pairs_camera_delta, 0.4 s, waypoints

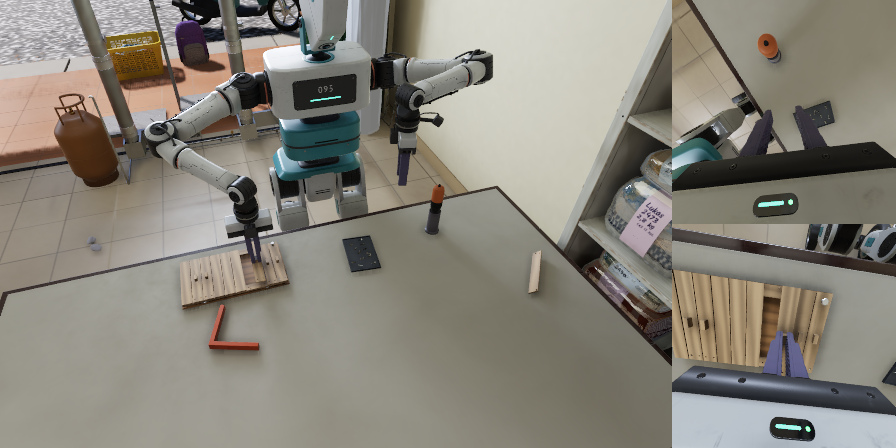R -246 103 1321, 2 75 66, 96 -20 20, 7. L 202 -146 1321, 2 75 66, -3 66 -75, 43. Base. Camera 1761, -2 -75 -66

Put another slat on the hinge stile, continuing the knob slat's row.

R: position x=+0 y=+4 z=+5 rotation rx=+0.0 ry=-0.1 rz=+0.1 grip=-7 | base forward=+0 left=+0 turn_left=+0.0
